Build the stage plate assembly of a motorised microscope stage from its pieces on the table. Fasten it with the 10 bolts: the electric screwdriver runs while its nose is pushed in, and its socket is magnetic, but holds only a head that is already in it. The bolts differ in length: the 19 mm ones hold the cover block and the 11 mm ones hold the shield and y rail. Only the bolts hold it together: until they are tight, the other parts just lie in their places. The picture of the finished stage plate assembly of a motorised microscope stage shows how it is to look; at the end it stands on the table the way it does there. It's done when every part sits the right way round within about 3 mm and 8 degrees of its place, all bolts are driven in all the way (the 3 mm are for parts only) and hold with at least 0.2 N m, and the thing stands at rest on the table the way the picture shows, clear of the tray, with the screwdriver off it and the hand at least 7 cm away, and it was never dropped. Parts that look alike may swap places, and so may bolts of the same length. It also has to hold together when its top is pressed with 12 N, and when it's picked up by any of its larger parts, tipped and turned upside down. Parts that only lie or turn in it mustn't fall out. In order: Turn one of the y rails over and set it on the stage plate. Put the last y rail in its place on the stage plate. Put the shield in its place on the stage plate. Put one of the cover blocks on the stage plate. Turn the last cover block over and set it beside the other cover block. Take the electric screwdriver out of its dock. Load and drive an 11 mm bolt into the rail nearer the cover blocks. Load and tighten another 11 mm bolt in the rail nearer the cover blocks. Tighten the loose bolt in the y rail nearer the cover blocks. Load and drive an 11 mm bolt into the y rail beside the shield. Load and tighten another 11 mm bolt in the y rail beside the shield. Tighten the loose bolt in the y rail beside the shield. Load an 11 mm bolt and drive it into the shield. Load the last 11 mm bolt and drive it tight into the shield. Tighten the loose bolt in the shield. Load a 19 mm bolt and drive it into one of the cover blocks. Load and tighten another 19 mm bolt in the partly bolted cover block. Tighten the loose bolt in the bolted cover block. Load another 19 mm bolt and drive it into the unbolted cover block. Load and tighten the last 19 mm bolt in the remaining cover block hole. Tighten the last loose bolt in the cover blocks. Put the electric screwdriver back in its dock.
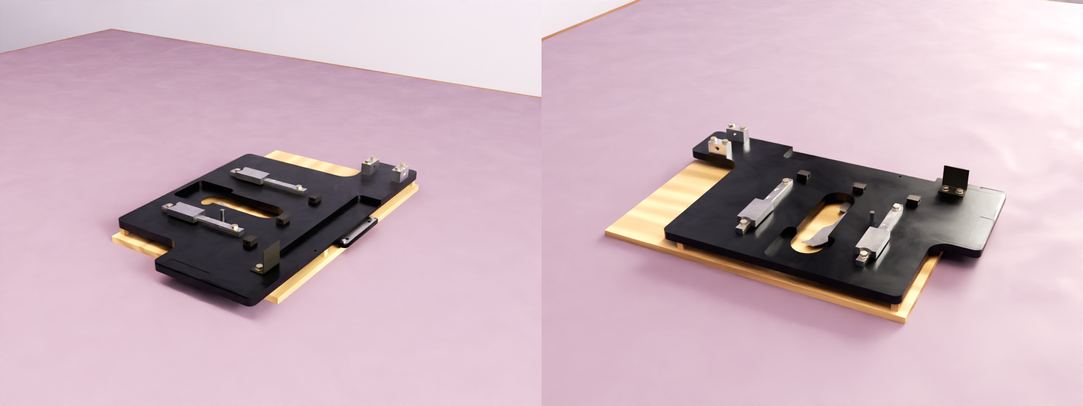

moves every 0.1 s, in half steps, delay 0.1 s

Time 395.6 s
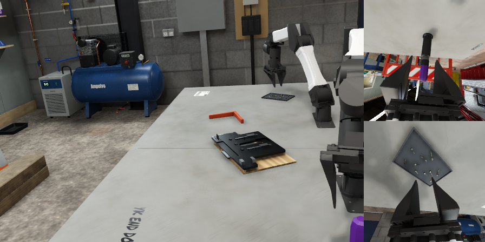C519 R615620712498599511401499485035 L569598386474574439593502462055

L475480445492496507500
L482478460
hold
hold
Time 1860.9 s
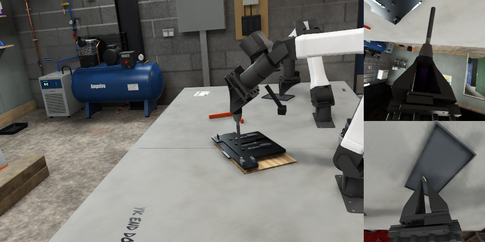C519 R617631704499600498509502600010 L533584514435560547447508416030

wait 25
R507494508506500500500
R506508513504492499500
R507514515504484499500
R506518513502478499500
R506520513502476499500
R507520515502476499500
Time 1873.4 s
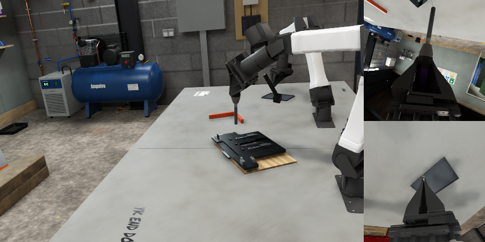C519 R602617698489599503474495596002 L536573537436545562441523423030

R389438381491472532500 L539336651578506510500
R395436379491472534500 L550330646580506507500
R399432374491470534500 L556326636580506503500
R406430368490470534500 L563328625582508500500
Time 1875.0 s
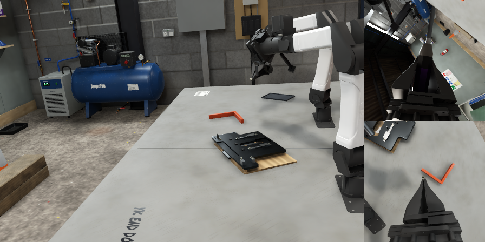C519 R565589626450579465425480563002 L564552584450508586439567458030

R514460393478476517500 L498456509521498502500
R515464412479482515500
R516470428482486510500
R513478446485488507500
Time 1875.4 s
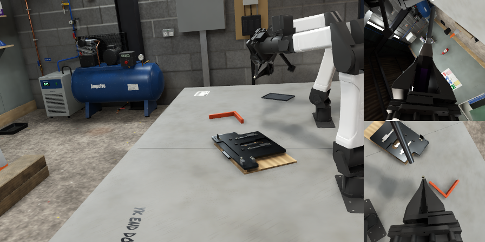C519 R566584612449573454419478555002 L564551584449507586438567459030

R510484457487492506500
R510490470489494503500
R510492476
hold
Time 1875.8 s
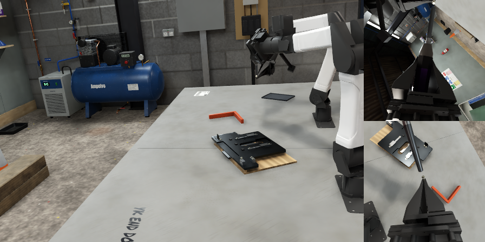C519 R567582608449570450418477552002 L564551584449507586438567459030

hold
R506494486
hold
hold
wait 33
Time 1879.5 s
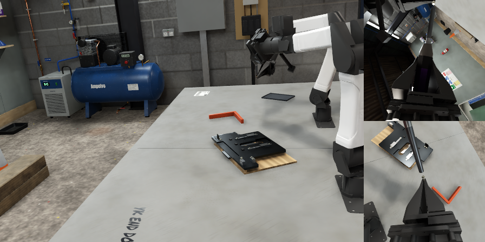C519 R567582608449569449418477552002 L564552584450507586439567458030

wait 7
R503492489
R499490490494498502500
R497486489492498502500
R496486487
R495484485490498503500
R495484485
R496484487491498505500
hold
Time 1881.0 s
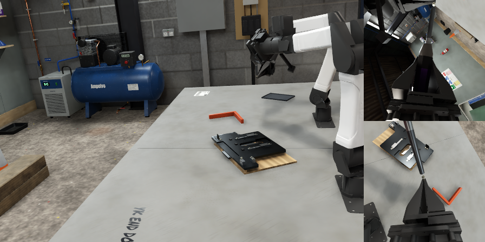C519 R567582607449569448417478552002 L564552584450507586439567458030

R497486490
hold
hold
hold
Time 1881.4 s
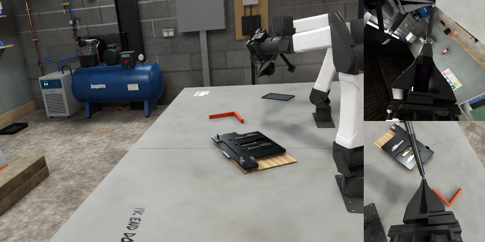C519 R567581606449567447417478552002 L564552584450507586439567458030

hold
hold
hold
hold
hold
hold
hold
hold
hold
hold
hold
hold
hold
hold
hold
hold
hold
hold
hold
hold
hold
hold
hold
hold
hold
hold
hold
hold
hold
hold
R498492494496500501500
R499498496499500498500
R499502498501502498500
R500502500
hold
R500502500
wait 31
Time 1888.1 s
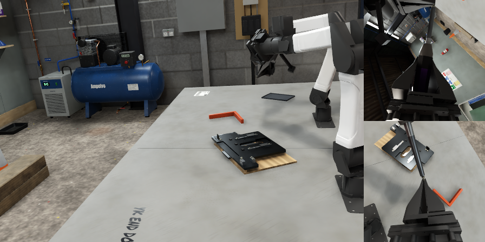C519 R567581606449568447417479552002 L564552584450507586439567458030

hold
R499504498503500497500
hold
hold
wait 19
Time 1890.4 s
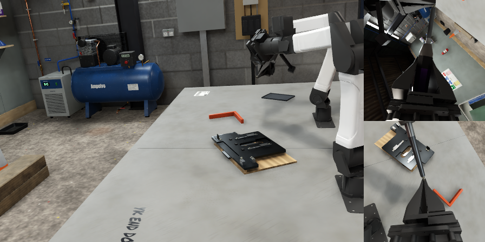C519 R567581606449568447417479552002 L564552584450507586439567458030

hold
hold
hold
hold
hold
hold
hold
hold
hold
hold
R500500500 L500448506
R499494496499500502500 L501436502523500506500
R498486492495498506500 L501426498
R497482490 L501424498525500507500
R497480489493496506500 L503426497
L504430499523500506500
R497478489494496508500 L506434498523502506500
L506440500520502504500
R498478488 L506442500
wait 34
R498476486492496509500 L507446502518502503500
R499468482489494512500 L512464505513506502500
R498450471482492516500 L520496511502510499500
R502412451467484529500 L540564521483518491500
R505390440457480536500 L550604527471524486500
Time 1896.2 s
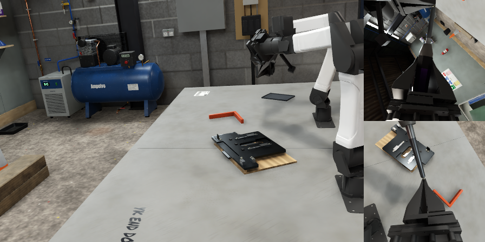C519 R567581605449567446417479551002 L564552584450507586438567459030

R498422459470486526500 L529546520488516493500
R492460481486494515500 L510480512506506500500
R491478492494498508500 L502456506513504502500
R493488498497498505500 L503444503518502503500
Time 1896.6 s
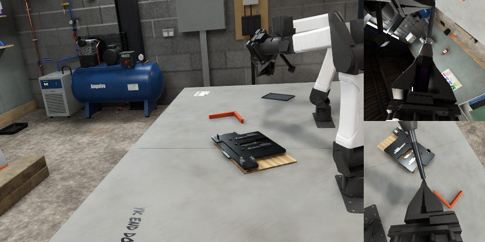C519 R567580604449565444417479551000 L565553585451508587438567459030

R493490498499500504500 L503444503
L506444505
R495488497
hold
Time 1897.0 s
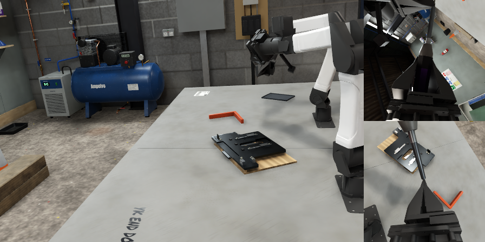C519 R567580605449565444417479551000 L564552584450507586438567459030

hold
hold
hold
hold
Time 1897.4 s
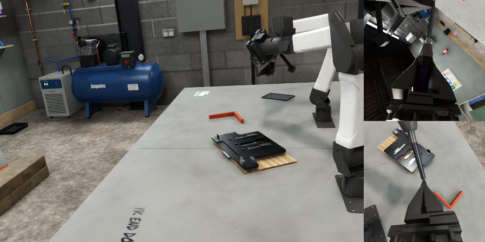C519 R567580605449565444417479551000 L564552584450507586438567459030

hold
hold
hold
hold
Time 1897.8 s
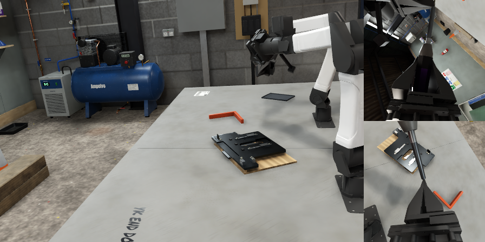C519 R567580605449565444417479551000 L564552584450507586439567459030

hold
hold
hold
hold
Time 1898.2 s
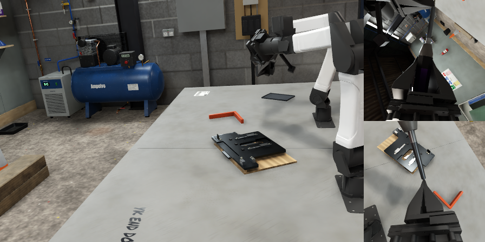C519 R567580605449565444417479551000 L564552584450507586439567459030

hold
hold
hold
hold
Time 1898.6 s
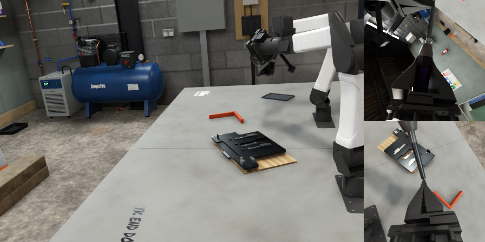C519 R567580605449565444417479551000 L564552584450507586439567459030

hold
hold
hold
hold
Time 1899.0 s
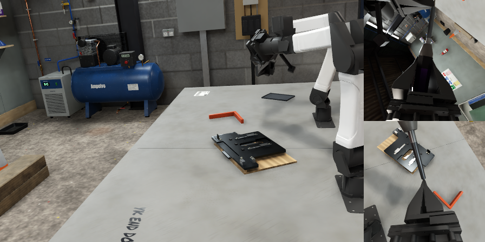C519 R567580605449565444417479551000 L564552584450507586439567459030

hold
hold
hold
hold
hold
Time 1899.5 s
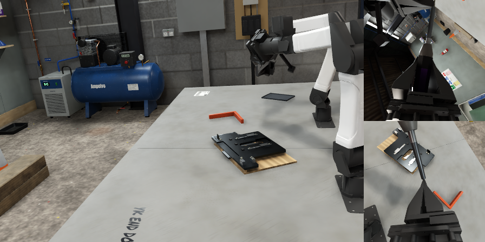C519 R567580605449565444417479551000 L564552584450507586439567459030

hold
hold
hold
hold
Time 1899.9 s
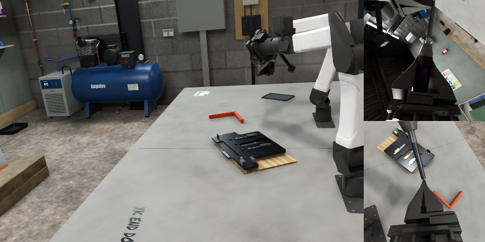C519 R567580605449565444417479551000 L564552584450507586439567459030

R497490497
R496496499501500502500 L505438503520502504500
R495504504504500499500 L504426501523502506500
R497512509505502496500 L504424499525500507500
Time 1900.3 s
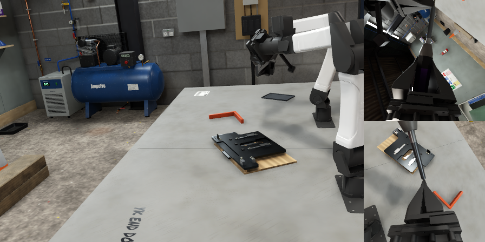C519 R567580605449565444417479551000 L564552584450507586439567459030

R500518513508504493500
R500518513 L504424501
hold
L504424501
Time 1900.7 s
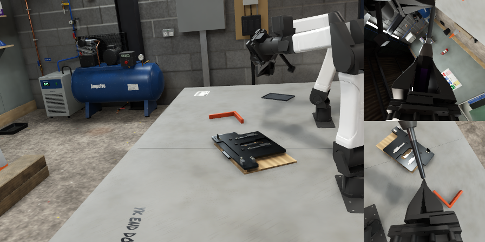C519 R567580605449567446417479552000 L564552584450507586439567458030

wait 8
R500512506
hold
hold
hold
hold
hold
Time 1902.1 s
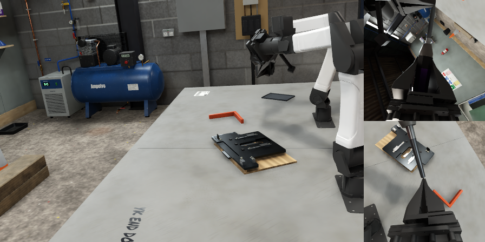C519 R567581606449567447417478552001 L564552584450507586439567458030

hold
hold
hold
hold
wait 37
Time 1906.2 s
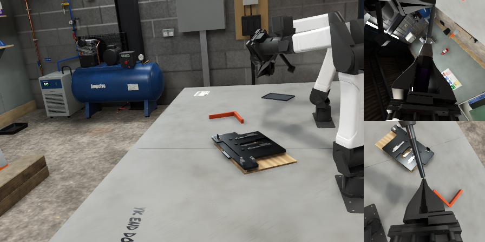C519 R567581606449567447417478552001 L564552584449507586439567458030

hold
hold
hold
hold
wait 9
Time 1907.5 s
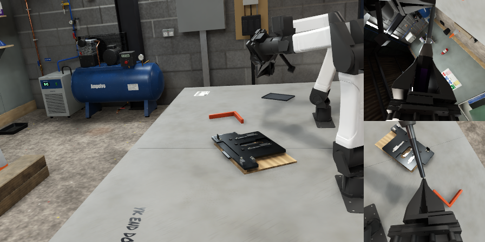C519 R567581606449567447417478552001 L564552584449507586439567458030

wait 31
R501508504503500497500
R501502502502500499500
R500498500500500500510
hold
hold
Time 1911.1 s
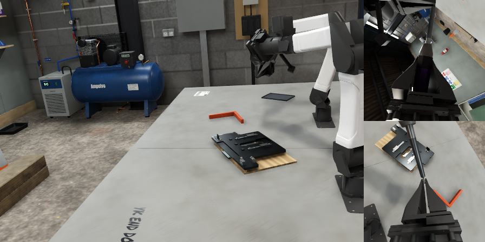C519 R567581606449567447417478552011 L564552584449507586439567458030

R500498500
hold
hold
hold
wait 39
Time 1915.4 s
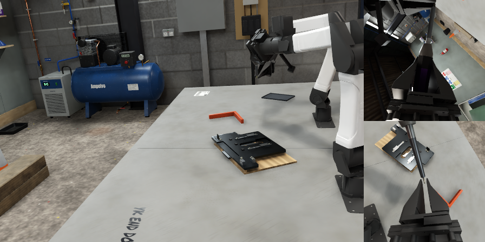C519 R567581606449567447417478552011 L564552584449507586439567458030

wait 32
R501496502 L503422497
R507484508499500502500 L501402481526502509500
R512470517499498502500 L497380461526502511500
R516462525505490503500 L479398437515500514500
R512460528515478502500 L459428412503494516500
R487480504530456503500 L436454392491488519500
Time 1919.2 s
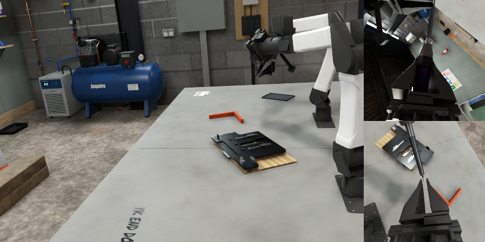C519 R567579608448568448418478552011 L563551583450508586438567458030

R459512475543436504500 L424482381482484522500
R436546446554422505500 L422514379471486523500
R421570426559414507500 L426540380462486520500
R419584418562416513500 L434552378457490517500
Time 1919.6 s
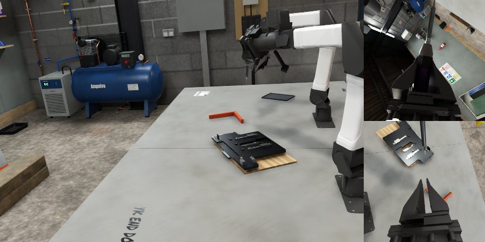C519 R563576606458573446409470530011 L552549568442510581438559448030

R416588415562418519500 L443550373457490517500
R419586412560422526500 L453542366458492515500
R418580408557426529500 L460534362458494515500
R422576400553428530500 L468530359460494514500
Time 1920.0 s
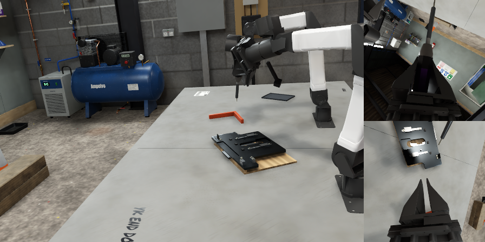C519 R553587591477584451408465484011 L540561552435526571442543431030

R428570392549432531500 L474532359460496512500
R434566384545434532500 L485540360459498508500
R441564380541438532500 L493544364457498504500
R450562377539440532500 L502546374461500501500
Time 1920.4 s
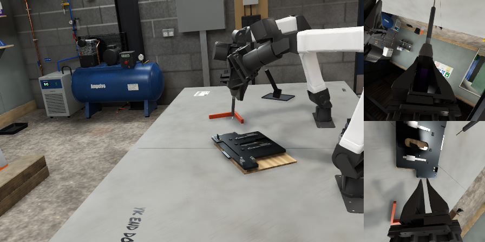C519 R545597574483590461424463447011 L534568531430538560446526420030

R457562377537442533500 L508546389466502500500
R464562375533444534500 L509546418476504503500
R471564375531448533500 L505544448486506508500
R473564383525458528500 L503540476
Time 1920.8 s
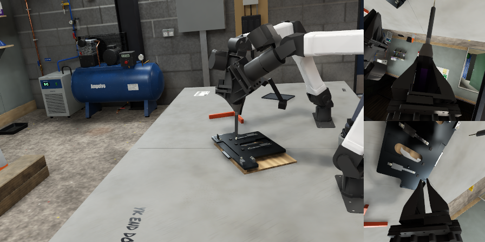C519 R542604554482593470447464423011 L533577514429550549450512414030

R470564392520470523500 L501530496
R467560410 L492508509
R465556427 L485486513
R466550443
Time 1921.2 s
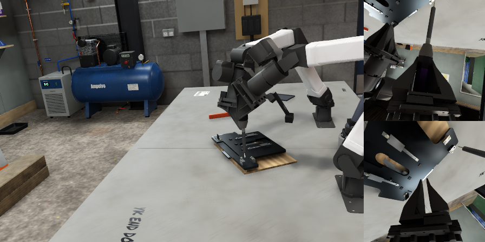C519 R541613537478594474466468412011 L536589509432558545449508414030

R470542455504500507500 L481458514
R470534463
R474526470
R480518477
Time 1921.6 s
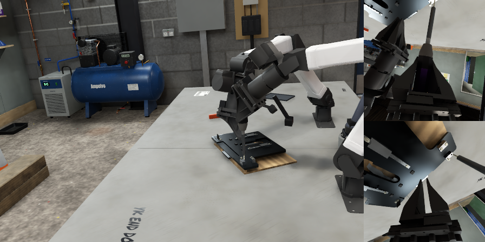C519 R539618531477594476469470410011 L536590509432556546449508415030

hold
hold
R486508488
hold
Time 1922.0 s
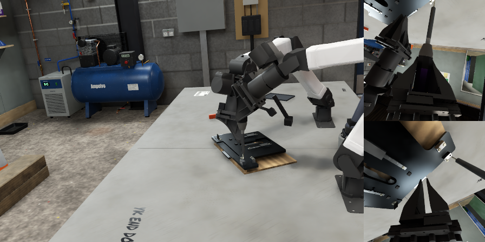C519 R538620529477594476469470410011 L536589509431556547449508415030

hold
hold
hold
hold
L486464510
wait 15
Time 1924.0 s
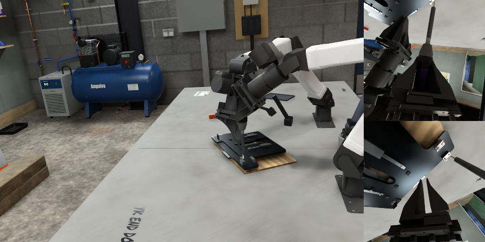C519 R537619529476594476469469410011 L536589509431556547449508415030

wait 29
L484460511
L479456513
L475452514508502519500
L475452514507502517500
L475454514
L475456514
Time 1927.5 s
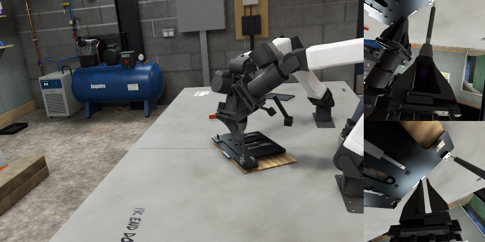C519 R537619529476594476469469410011 L535590509431556547448508415030

L475456514507502517500
hold
hold
hold
L475452516509502516500
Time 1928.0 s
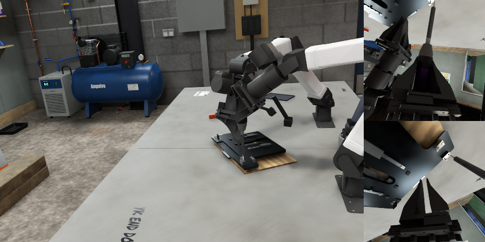C519 R537619529476594476469469410011 L535590509432556546448507415030

hold
hold
hold
hold
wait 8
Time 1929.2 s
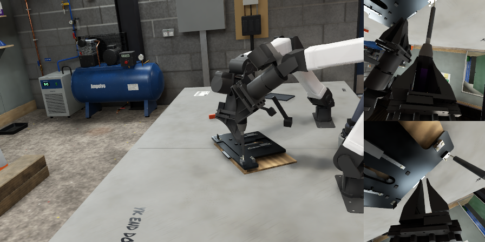C519 R537619529476594476469469410011 L535591510432557546448507415030

hold
hold
hold
hold
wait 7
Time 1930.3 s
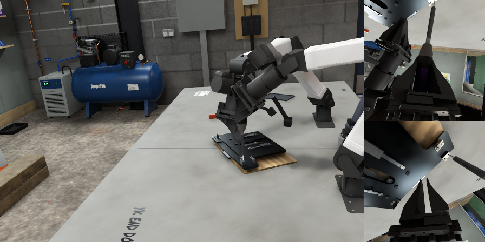C519 R537619529476594476469469410011 L535591510432557546448507415030

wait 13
R491514492
hold
hold
hold
hold
hold
hold
hold
hold
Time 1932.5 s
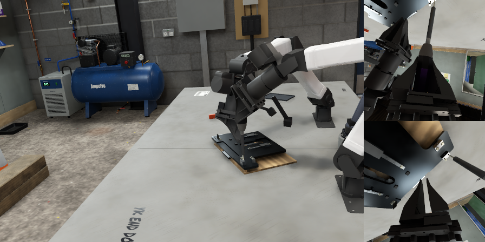C519 R537619529476594476469469410011 L535591510432557546448507415030

hold
L477452513
L479462515508502514500
L481472514507500510500
L481480514507500508500
L479484515
L479482515507500508500
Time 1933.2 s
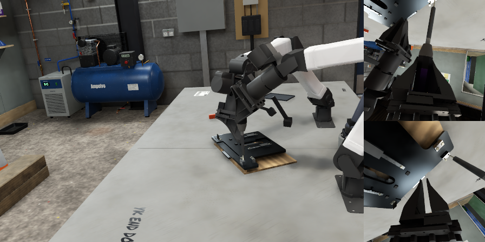C519 R537619529476594476469469410011 L535591510432557546448507415030

hold
L481474514
hold
hold
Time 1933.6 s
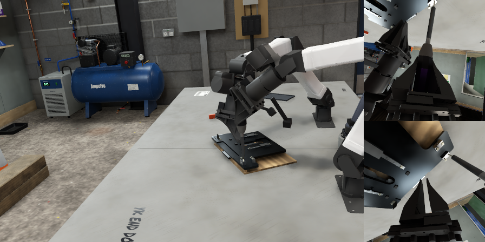C519 R537619529476594476469469410011 L535592510433559545448507415030

hold
hold
hold
hold
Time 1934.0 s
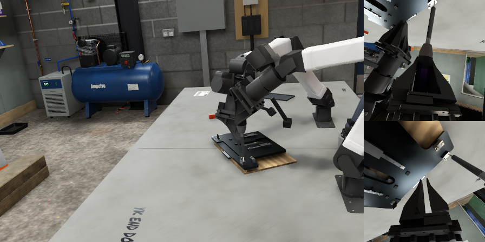C519 R537619529476594476469469410011 L535592510433559545448507415030

hold
hold
hold
hold
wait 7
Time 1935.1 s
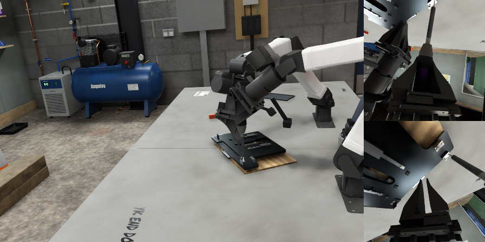C519 R537619529476594476469469410011 L535592510433559545448507415030

hold
hold
hold
hold
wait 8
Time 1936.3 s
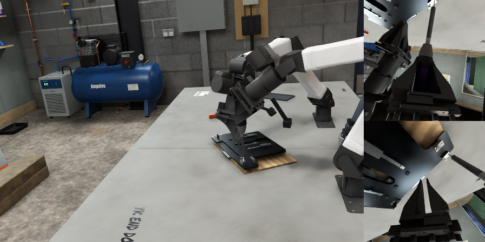C519 R537619529476594476469469410011 L535592510433559545448507415030

hold
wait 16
L479464515
L476456518510500514500
hold
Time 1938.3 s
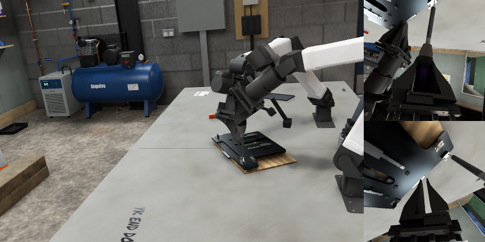C519 R537619529476594476469469410011 L535592510433559545448507415030

L474456518
L474454518
L472454519
L473454521510500514500
